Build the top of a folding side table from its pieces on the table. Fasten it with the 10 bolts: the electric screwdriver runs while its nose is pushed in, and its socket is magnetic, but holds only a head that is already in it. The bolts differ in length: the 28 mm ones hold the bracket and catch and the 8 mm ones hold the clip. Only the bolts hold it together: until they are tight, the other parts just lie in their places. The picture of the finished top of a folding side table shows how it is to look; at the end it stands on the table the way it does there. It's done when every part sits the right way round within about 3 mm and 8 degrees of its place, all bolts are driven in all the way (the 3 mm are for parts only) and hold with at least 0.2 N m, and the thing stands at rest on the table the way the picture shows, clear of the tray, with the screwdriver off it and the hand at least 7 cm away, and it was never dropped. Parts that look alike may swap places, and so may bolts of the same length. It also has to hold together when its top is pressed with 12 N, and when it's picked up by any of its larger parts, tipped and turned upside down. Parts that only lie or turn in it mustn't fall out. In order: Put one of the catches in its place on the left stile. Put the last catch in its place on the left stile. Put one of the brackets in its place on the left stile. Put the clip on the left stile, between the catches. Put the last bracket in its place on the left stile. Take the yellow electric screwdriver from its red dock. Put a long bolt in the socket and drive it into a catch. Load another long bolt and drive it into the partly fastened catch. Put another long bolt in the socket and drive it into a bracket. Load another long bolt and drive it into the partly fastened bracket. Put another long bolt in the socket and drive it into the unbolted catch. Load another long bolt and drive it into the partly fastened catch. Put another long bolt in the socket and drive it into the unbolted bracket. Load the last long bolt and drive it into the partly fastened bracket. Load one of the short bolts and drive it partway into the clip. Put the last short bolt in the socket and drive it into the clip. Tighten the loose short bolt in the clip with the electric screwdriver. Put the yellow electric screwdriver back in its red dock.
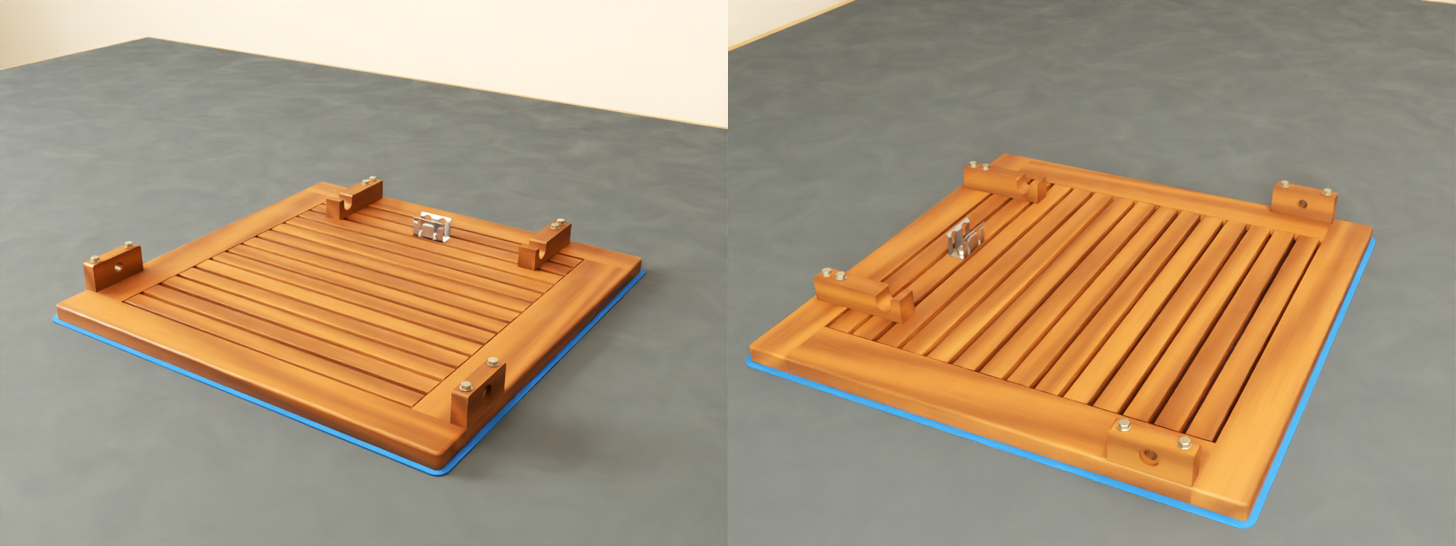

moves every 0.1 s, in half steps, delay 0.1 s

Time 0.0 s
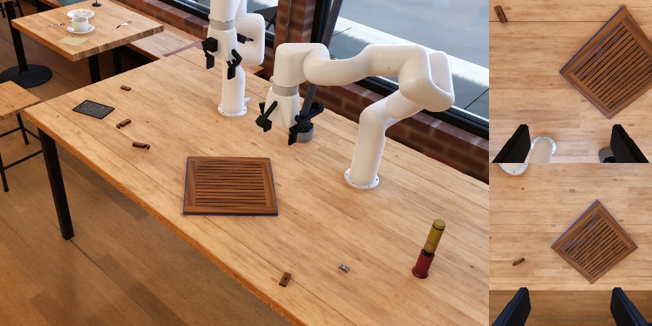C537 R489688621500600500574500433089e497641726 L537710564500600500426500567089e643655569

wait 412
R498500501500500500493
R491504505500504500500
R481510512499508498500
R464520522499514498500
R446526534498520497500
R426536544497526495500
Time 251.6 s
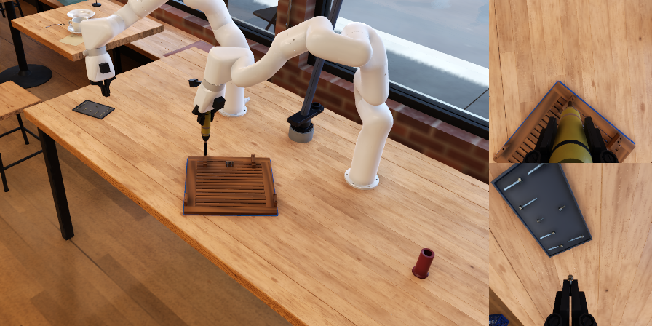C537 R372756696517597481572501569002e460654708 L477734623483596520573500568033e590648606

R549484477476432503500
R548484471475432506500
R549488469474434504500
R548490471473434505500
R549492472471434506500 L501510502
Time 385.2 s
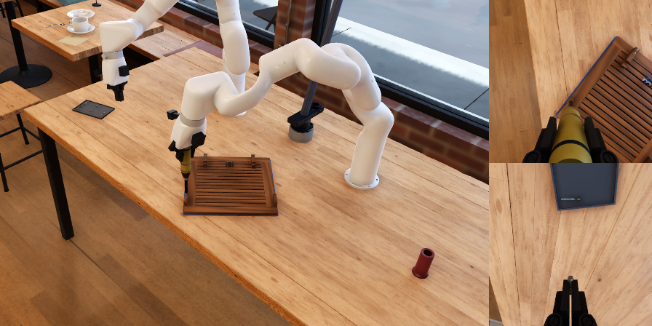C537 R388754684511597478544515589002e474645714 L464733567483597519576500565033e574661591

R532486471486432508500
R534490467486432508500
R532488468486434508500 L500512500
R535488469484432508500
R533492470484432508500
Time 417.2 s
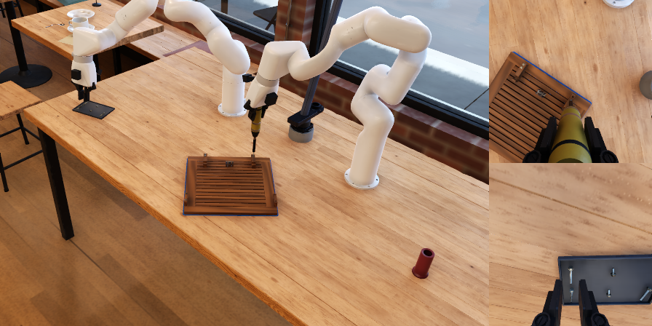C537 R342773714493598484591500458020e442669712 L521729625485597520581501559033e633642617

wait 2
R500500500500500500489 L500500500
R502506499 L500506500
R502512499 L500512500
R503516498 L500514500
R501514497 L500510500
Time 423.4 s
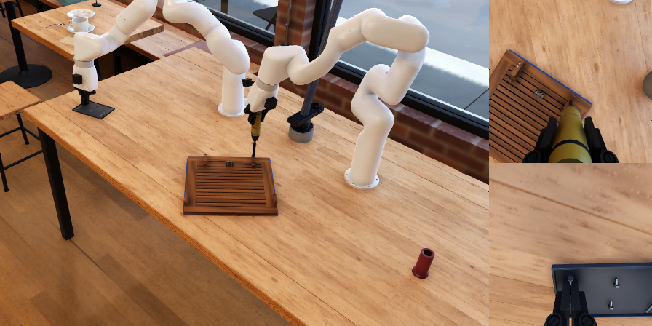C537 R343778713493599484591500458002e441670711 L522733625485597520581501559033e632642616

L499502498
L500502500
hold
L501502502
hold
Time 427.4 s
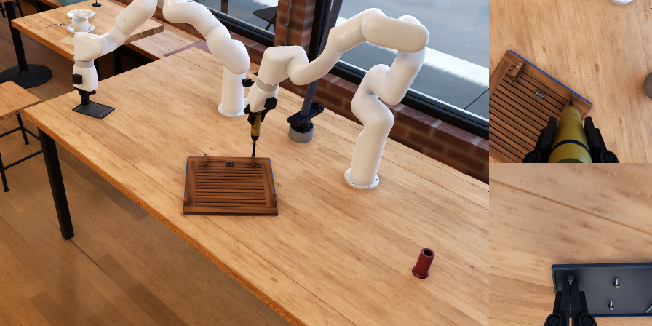C537 R343778713493599484591500458002e441670711 L521733625485597519581501559033e632642616

R502466499500498500500 L500508500
R503442498500492500500 L502510499
R514434492500480500500 L502512499
R528446485501462502500
R541466475501446502500
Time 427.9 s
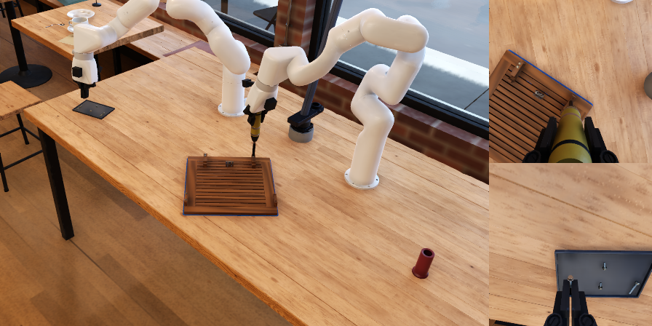C537 R344767713493598484593501464002e445666712 L521734625485597520581501559033e631642616

R549476472499436503500
R550474471498430504500
R551476473498430504500 L503510501
R551480468497432502500
R551482468495430503500
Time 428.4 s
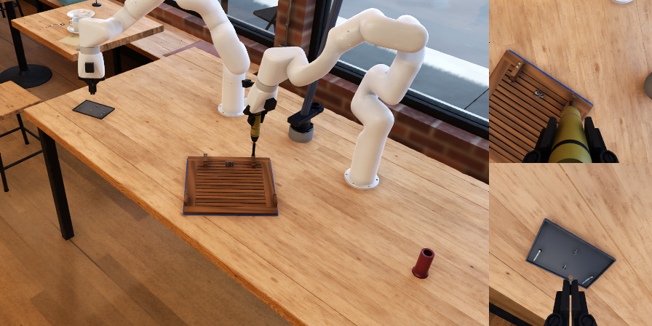C537 R356760706499598481598504519002e454657713 L521734625485597520581501559033e631642616

R550482471494430506500
R551484473494430506500
R552484470493430504500
R554484469491430505500
R553484472490434506500
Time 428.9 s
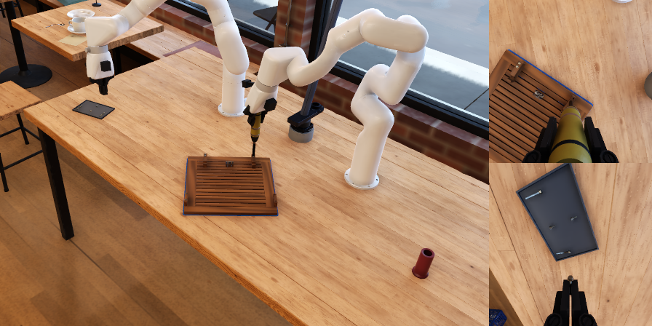C537 R369755698508597479567511574002e462651715 L521734625485597520581501559033e631642616

R553484472488432507500
R550484471488432507500 L503510501
R551488473488432507500
R549488469486432508500
R549490469485432507500
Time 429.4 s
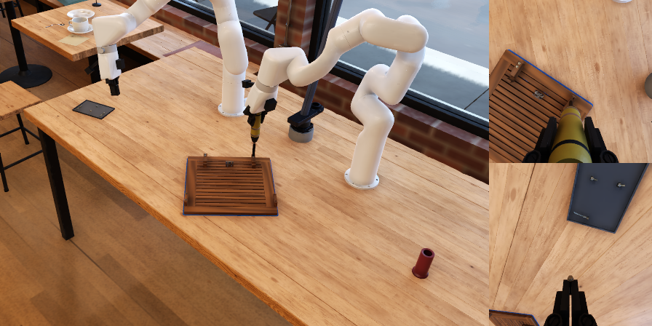C537 R383751691515596476512523597002e470647716 L521735625485597520580501559033e631642616

R552490470484432508500
R553490467482432509500
R554492469482432509500 L502510499
R555494468480432510500
R552494470480434510500
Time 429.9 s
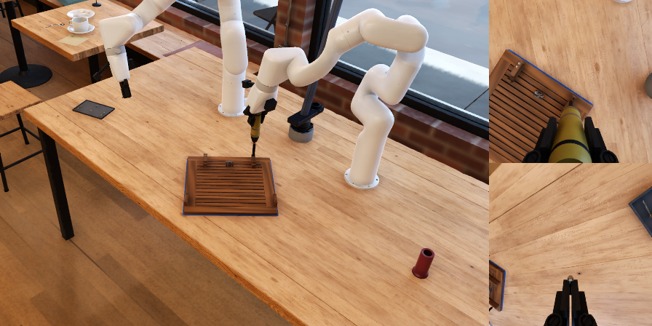C537 R396749683523594473453535581002e477644716 L521735625485597520581501559033e631642616

R551496468479434511500
R551496468479434511500
R552500470477436512500
R552502470474436511500
R552504470474436511500
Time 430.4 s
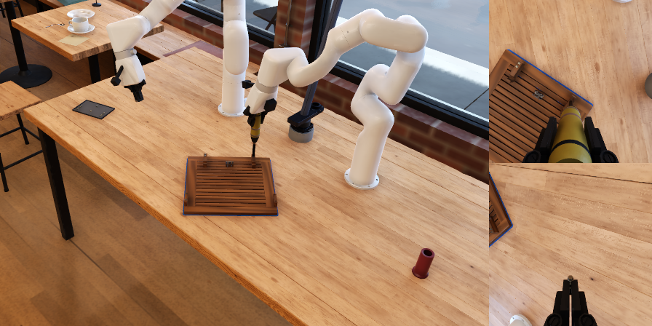C537 R410748675530591471414539533002e484643715 L521735625485597520581501559033e631642616

R554502469474436511500
R554502469473438514500 L503510501
R554502469471438513500
R555502471471438513500
R555500471472440512500
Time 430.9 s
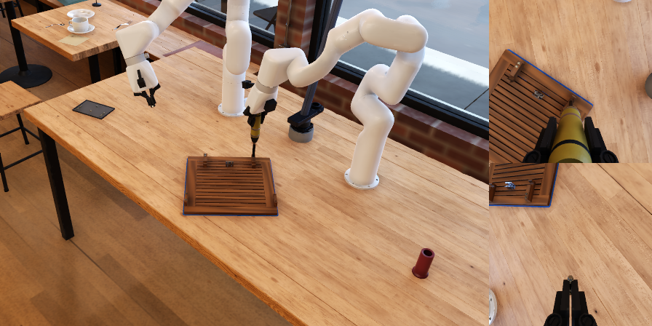C537 R424749667537587468408528471002e490642715 L521735625485597520580501559033e631642616

R552500470471444513500
R545502474472448512500 L503510501
R537502480477458509500
R528502485483470506500
R520502490489480505500
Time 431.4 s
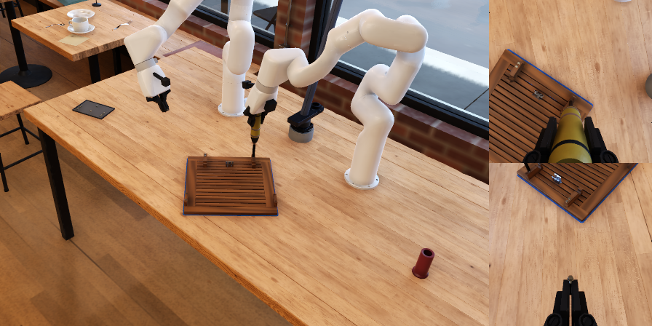C537 R436749660543584467431506427002e494641714 L521735625485597520580501559033e631642616

R510500496493488504500
hold
L502510499
R500500500
hold
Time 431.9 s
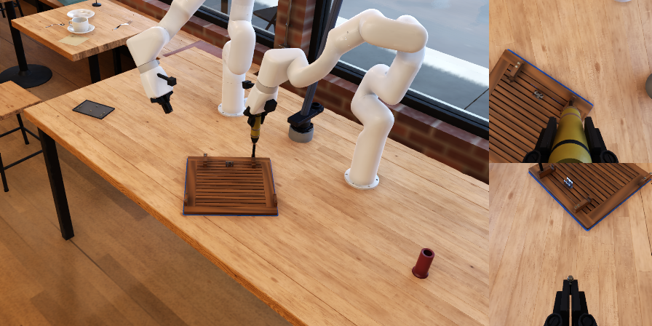C537 R439749659544583466439500421002e496641715 L521735625485597520581501559033e631642616

hold
hold
L501508502
hold
hold
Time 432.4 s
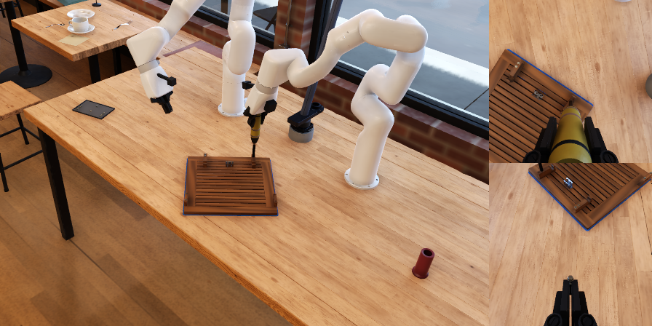C537 R439749659544583466439500421002e496641715 L521736625485597520580501559033e631642616

hold
hold
hold
hold
hold
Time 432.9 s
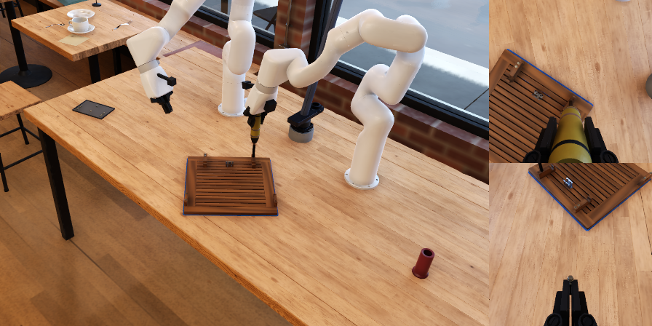C537 R439749659544583466439500421002e496641715 L521736625485597519580501559033e631642616

hold
hold
hold
hold
hold
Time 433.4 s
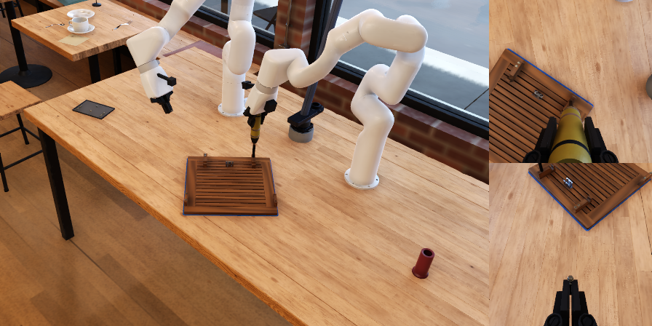C537 R439749659544583466439500421002e496641715 L521736625485597519580501560033e631642616

hold
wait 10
L500498500
L500492500
L500488500
L500484500
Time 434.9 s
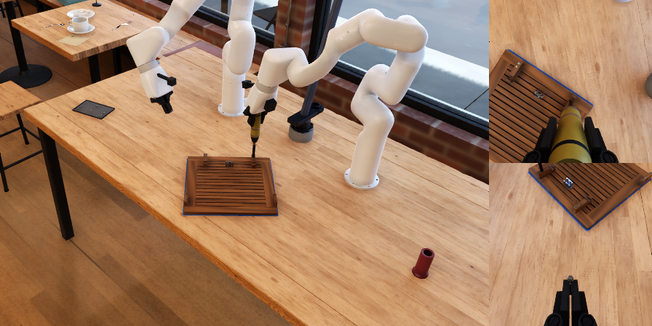C537 R439749659544583466439500421002e496641715 L521735625485597520581501559033e631642616

L498478501
L497476499e503500493
L500480500
L500480500
hold
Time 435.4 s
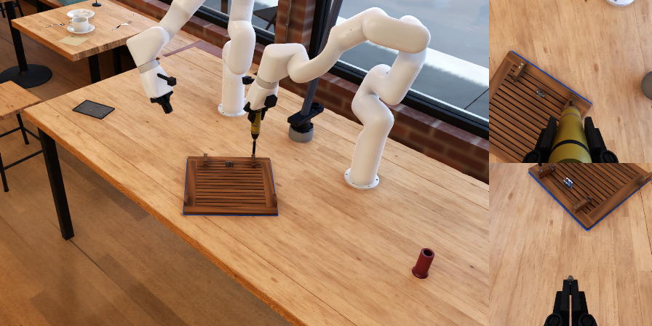C537 R439749659544583466439500421002e496641715 L521731625485597520581501559033e633642616

hold
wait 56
L500494500
L500484500
L492470503501500502500
L476456503505498509500
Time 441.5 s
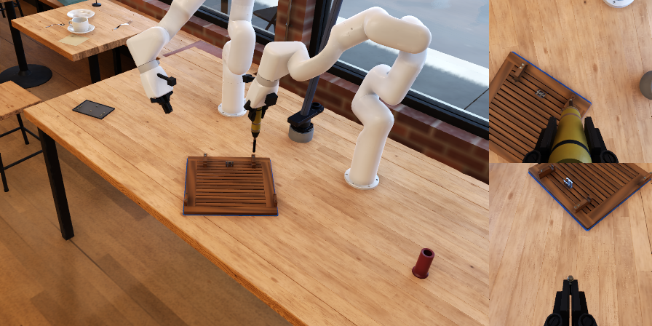C537 R439749659544583466439500421002e496641715 L521729625485597520581501559033e633642616

L455450507511496514500
L427452512519496523500
L408458519524494527500
L397464519527492533500
L389462522528492534500
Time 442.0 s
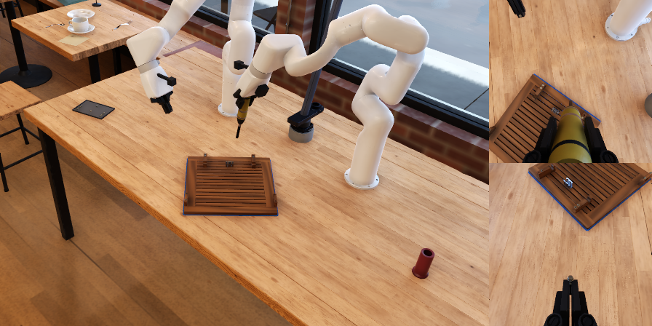C537 R439749659544583466439500421002e496641715 L508718628470591530578505562033e629641614

L389470522528494534500
L387472523528494534500
L396480522527494533500
L408486519524494527500
L424500519520494521500
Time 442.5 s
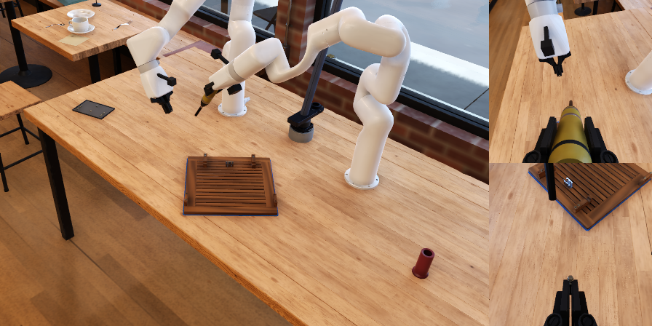C537 R439749659544583466439500421002e496641715 L479710634445568548573511568033e612641609

L444514520513496513500
L465522519
L481520514
hold
hold
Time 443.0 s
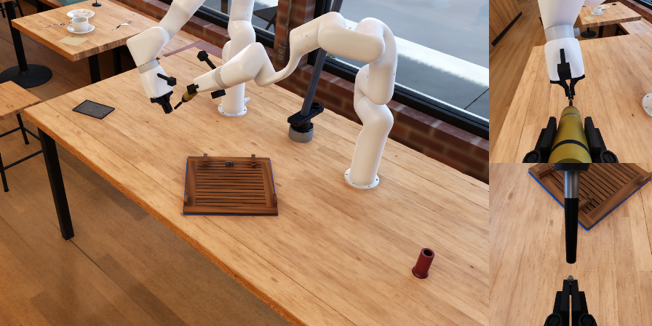C537 R439749659544583466439500421002e496641715 L466713638437557553570511571033e599644607

L500498500
hold
hold
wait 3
L500498500501500502500
hold
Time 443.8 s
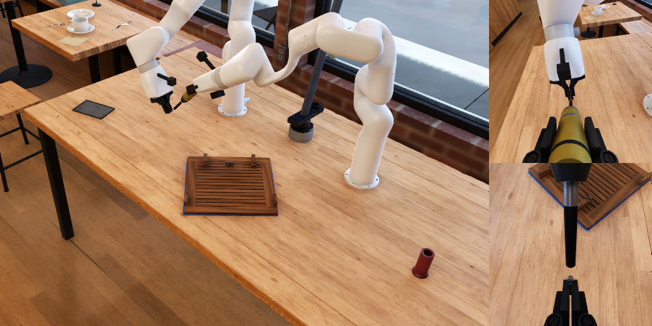C537 R439749659544583466439500421002e496641715 L466714638437557553570511571033e599644607

hold
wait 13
R502500499
R505494497
R507488493
R507486493
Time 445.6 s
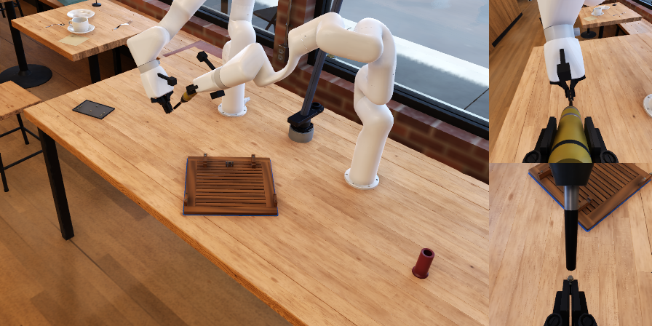C537 R440748658544583466439500421002e496641715 L466714638437557553570511571033e599644607

R507490493
R504490495
R503492498
R502494499
R503496498
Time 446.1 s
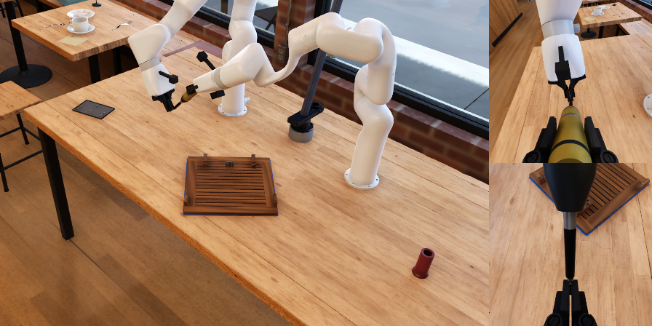C537 R441746657544583466439500421002e499641715 L466714638437557553570511571033e599644607

R505496497
R503494498
hold
L500500500
hold
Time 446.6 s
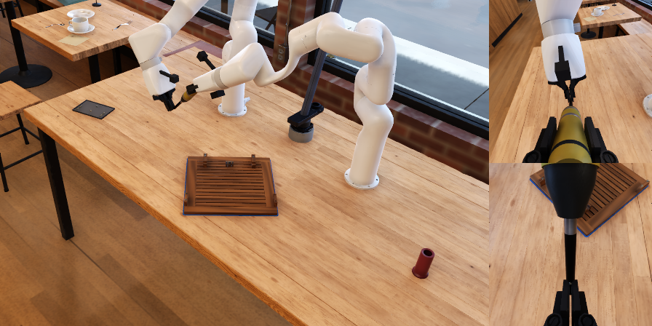C537 R442745657544583466439500421002e500641715 L466713638437557553570511571033e599644607

hold
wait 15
R502500499500500500514
R502500499500500500508
hold
hold
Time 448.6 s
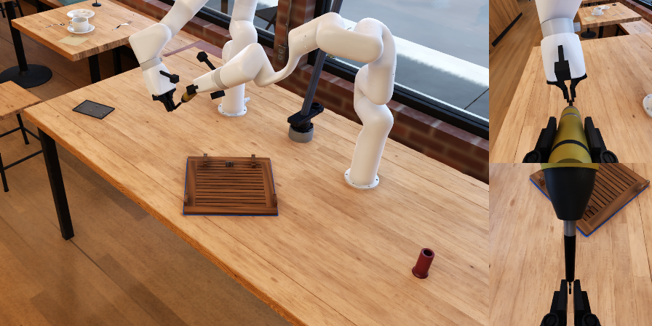C537 R442745656544583466439500421012e500641715 L466714638437557553570511571033e599644607

hold
hold
R497496502
R493486507
R482470513502502499500e509500495 L502496499
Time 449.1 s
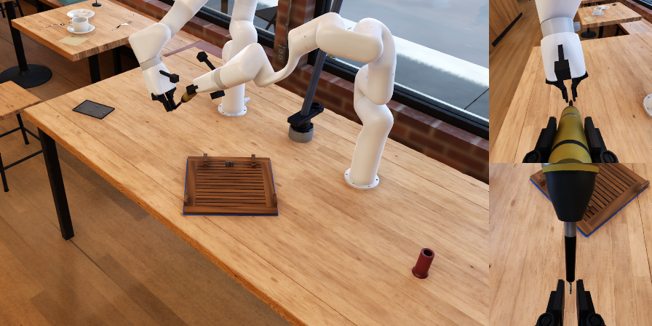C537 R442744657544583466439500421014e500641715 L466714638437557553570511571033e599644607

R470454521503506498500 L503494498
R459454525509516495506 L505492497
R451470531518534491500 L510488494500500500500
R450488529525548487500 L515486491499500498500
R446498526529554487500 L523488491495500496500
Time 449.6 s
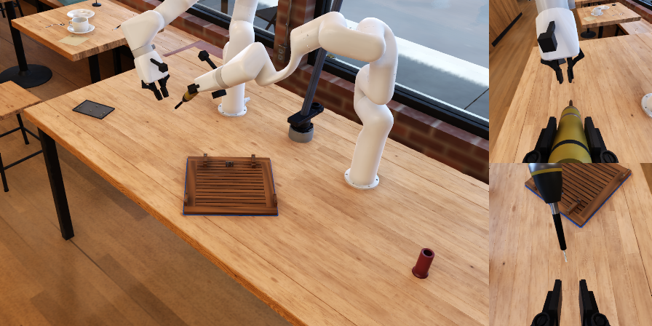C537 R432735663542585467426510433020e500641715 L468712637437557553570511571033e601644607

R445504525531558486500 L528496492493500493500
R445506525531562486500 L535500492494500490500
R446508526529562487500 L540502492493500488500
R445506525528562488500 L544506492490500487500
R446508524528562488500 L550506493489500486500
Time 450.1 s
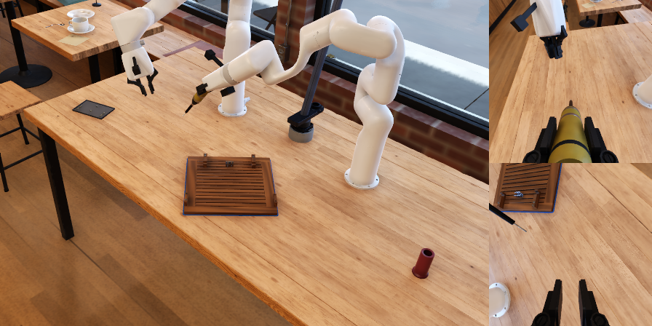C537 R418737670536588469407533486020e492641715 L476712635442566548570510570033e608642609

R445506525526564489500 L553506491488500484500
R445508525523564488500 L555506490487500482500
R446508526523564488500 L557508490487502482500
R448510525523564488500 L559508492487502482500
R448510523524564490500 L557506493488500484500
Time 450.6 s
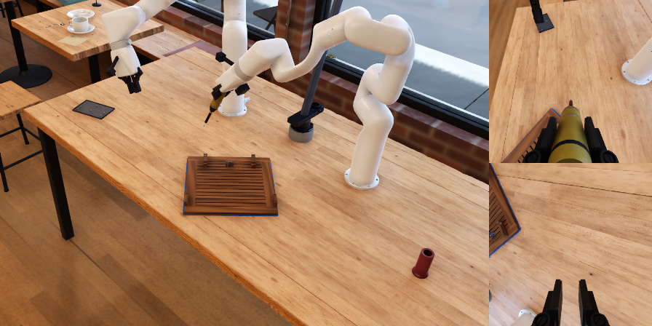C537 R404739676529591471420540546020e484643716 L490714633453579540572508569033e618641611

R448512525521566489500 L555506494488500484500
R446512524520568490500 L557506490487500482500
R448514525520566490500 L556506489487500482500
R448514523518566491500 L556504489487500482500
R448516525516566492500 L555504490488500484500
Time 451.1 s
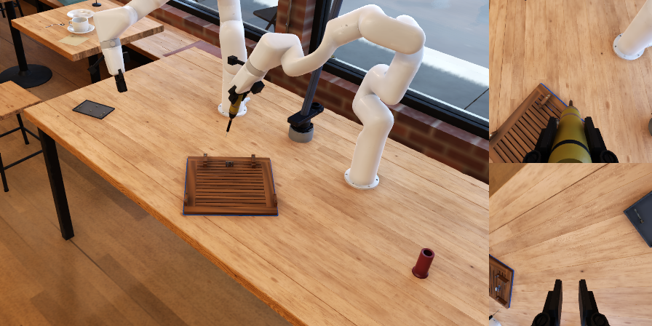C537 R390742682522594474465533588020e476645716 L505716631466589530572505569033e628641614

R446514526516568492500 L553502491488500484500
R448514523515566491500 L547504492491500485500
R451516523514566492500 L541508494492502486500
R449518524515568493500 L535510495494502490500
R448516523513568494500 L526514496493500493500
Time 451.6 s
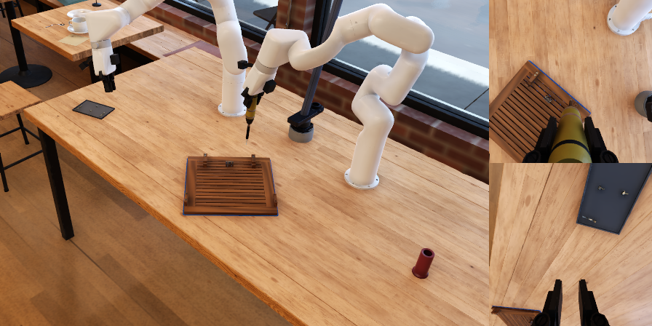C537 R377746689514596476525520595020e468648716 L517718628478595521573502568033e635642616

R447518521510568494500 L520518497496500493500
R447522528510570494500e469518503 L513522499497500495500
R449522524509570495500 L506524499
R450520522507568496500 L503522501
R449522524506568494500 L502520499
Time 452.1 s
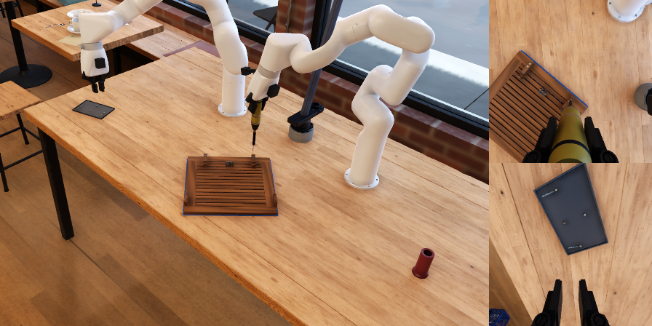C537 R363751695506598479577509564020e460653715 L521724627482597518573501568033e637643617

R450524526506570494500 L500510500
R451522523504568495500 L500506500
R449520524503570498500
R449522524502570496500
R452522518502568496500
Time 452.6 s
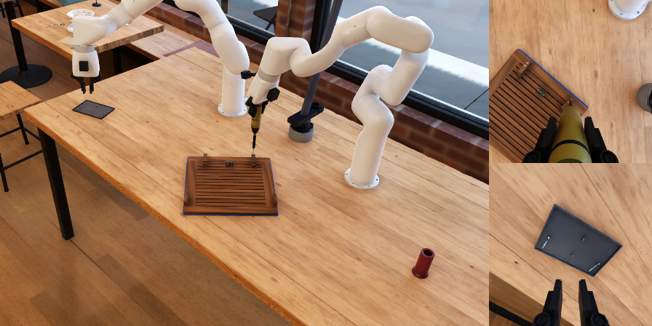C537 R350757702499598482600503506020e452659713 L521727628482597518573501568033e636643617

R454524521501564497500
R457526517500558500500
R465536512500544500500
R475550501500528500500
R487556494500514500500
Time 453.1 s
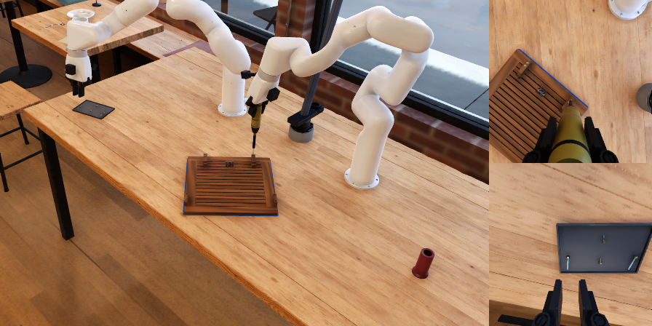C537 R339764706492598484591500458020e444667710 L521727628482597518573501568033e636643617

R492544495
R496524498
hold
hold
hold
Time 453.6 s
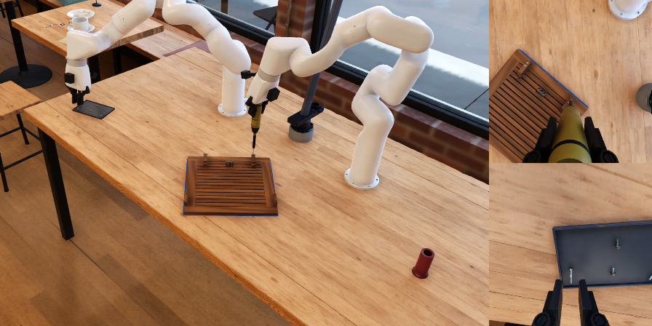C537 R338773705492599485589500454020e441671709 L521727628482597518573501568033e636643617

hold
R500500500
hold
hold
hold
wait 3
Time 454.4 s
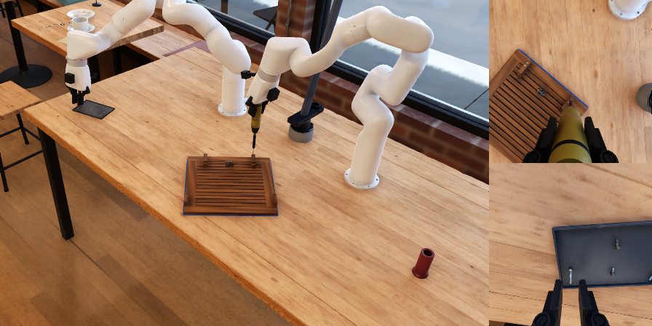C537 R338773705492598485589500454020e441671709 L521727628482597518573501568033e636643617

hold
hold
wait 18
L502500499
L502502499
L502506499
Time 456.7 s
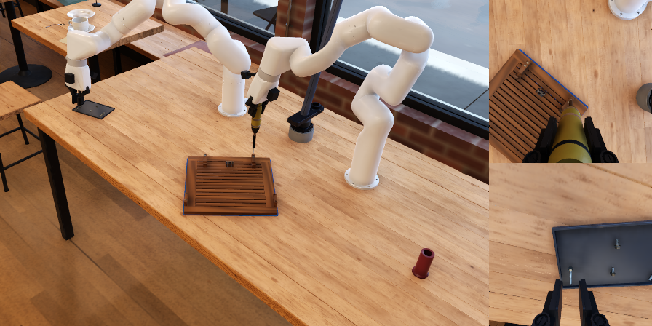C537 R338773705492598485589500454020e441671709 L521727628482597518573501568033e636643617

L501506502
L501506502
L499504503
L500504500
hold
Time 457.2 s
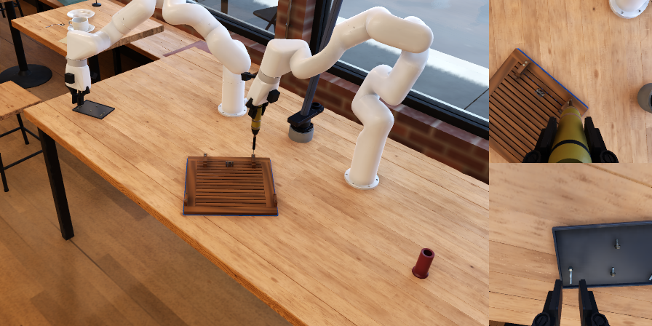C537 R338773705492598485589500454020e441671709 L521728628482597518573501568033e635642617

hold
hold
hold
hold
hold
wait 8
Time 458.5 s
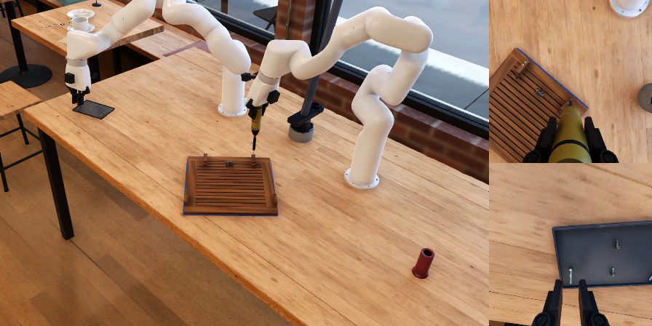C537 R338773705492598485589500454020e441671709 L522729628482597518573501568033e635642617

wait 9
R500502500500500500489 L500500500
R499506498 L500504500
R500514496 L500512500
R500516496 L500514500
R500514496 L500514500
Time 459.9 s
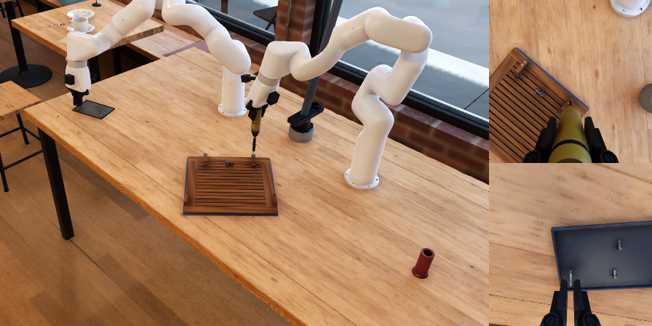C537 R338774704492599485589500454008e440672709 L522731628482597518573501568033e635642617

R499510498 L500510500
R499510498 L500508500
R502508499 L499502498
R502504499 L501502497
R503502498 L501502497
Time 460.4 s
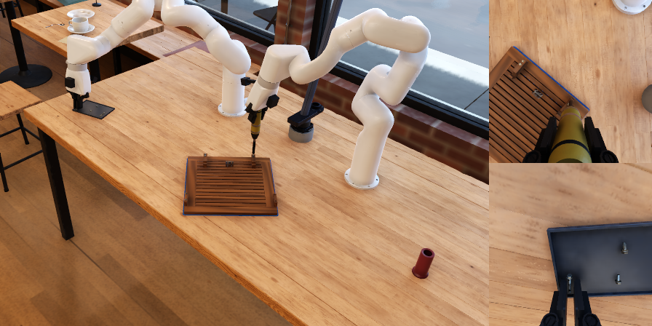C537 R338777704492598485589500454008e439673709 L521733628482597518573501568033e634642616

R503502498 L500502500
R502504499
hold
hold
R500502500
R500502500500500500492
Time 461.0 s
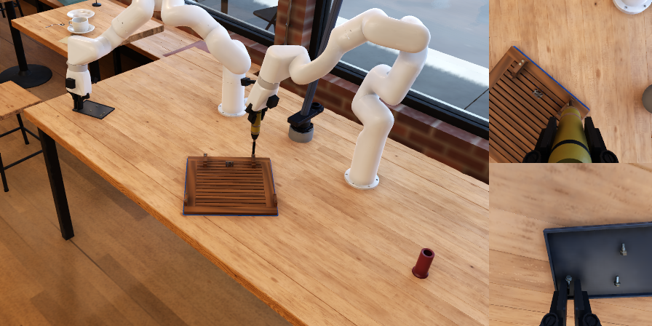C537 R338778704492598485589500454008e440673709 L521733628482597518573501568033e633642616

hold
hold
hold
hold
hold
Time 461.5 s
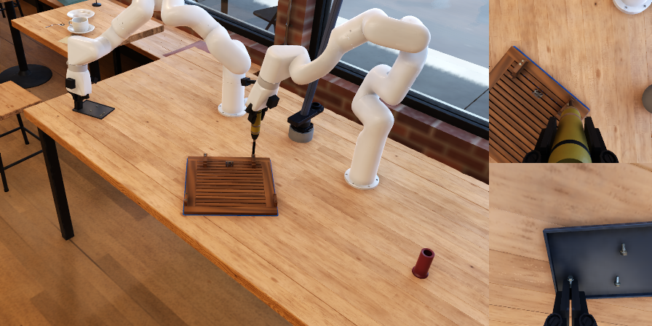C537 R338778704492598485589500454002e439673709 L521733628482597518573501568033e634642616

hold
hold
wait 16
R500494500 L500502500
R500482500 L500506500
R502458499500496500500 L502508499
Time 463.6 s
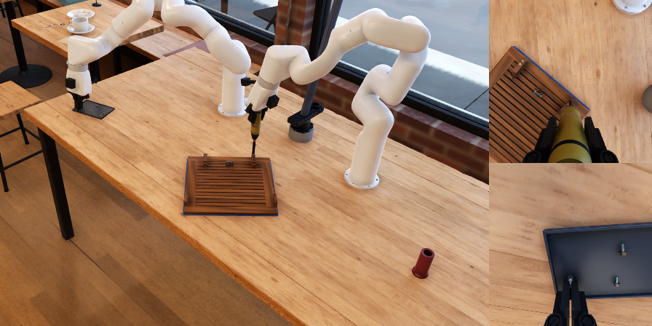C537 R338777704492599485589500454002e440673709 L521733628482597518573501568033e634642616

R507434496500490500500 L502510499
R522434494500476500500 L502510499
R540452489500456500500
R553472486501440502500
R556476484499434503500 L502508499
